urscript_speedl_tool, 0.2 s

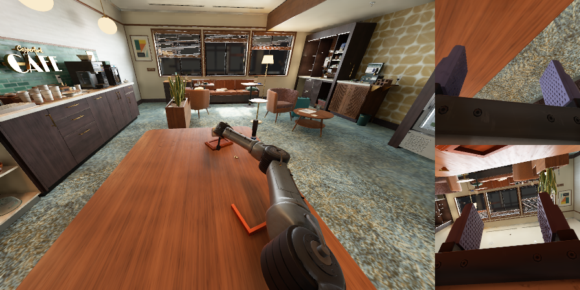R 10 401 895, -8 50 86, -100 0 -10, 70. L -431 395 -345, 0 100 0, -83 0 -55, 94. Base. Head -84 29. Camera 535, 0 48 88, 100 0 0

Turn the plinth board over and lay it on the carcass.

speedl(in_tool([0.029, 0.001, 0.075, 0.00, 0.00, 0.00]), a=5) # right
rq_move(174) # right
speedl(in_tool([0.000, 0.000, 0.000, 0.00, 0.00, 0.00]), a=5) # left
rq_move(0) # left
set_base([0.000, 0.000, 0.00])
set_head([0.00, 0.00])
